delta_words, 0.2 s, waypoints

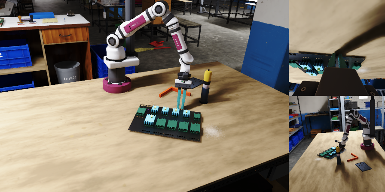R 197 603 1023, -11 87 -49, 97 0 -23, 10. Camera 621, 1 47 88, 100 -2 0

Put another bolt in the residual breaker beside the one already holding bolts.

R close 10
